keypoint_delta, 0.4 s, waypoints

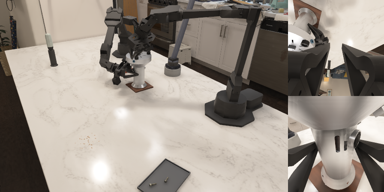R -30 481 1097, 94 13 -31, -31 1 -95, 61. L -46 335 944, -41 87 28, -57 -1 -82, 22. Camera 565, 0 49 87, 100 0 0

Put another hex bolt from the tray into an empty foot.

R500500500498500496501500505 L508513424519511473502510473
